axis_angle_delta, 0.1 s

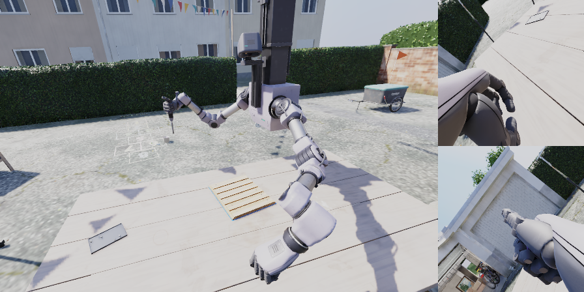R 569 -197 468, -30 95 5, 95 29 7, 0, tips 65 95 80, 21 35 64, 5 31 58, -11 29 54, -27 37 67. L 446 743 164, 0 0 -100, -98 22 0, 0, tips 15 -35 108, 22 -57 110, 5 -43 74, -11 -40 66, -27 -38 60. Base. Camera 667 1062 734, -26 -87 -41, -95 31 -5

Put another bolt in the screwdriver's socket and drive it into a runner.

right position: 0.2 0.2 0.1; rotation: -0.55 -0.83 0.12 0.2; thumb: -0.1 0.0 0.0; index: 0.0 0.3 -0.3; middle: 0.0 0.4 -0.2; ring: 0.0 0.1 -0.2; little: 0.0 0.0 -0.2
left position: 0.2 0.3 0.2; rotation: 0.82 -0.57 -0.05 0.2; gripper: 0.0; thumb: 0.0 0.0 0.0; index: 0.0 0.0 0.0; middle: 0.0 0.0 0.0; ring: 0.0 0.0 0.0; little: 0.0 0.0 0.0
base: 0.9 3.0 -4.6
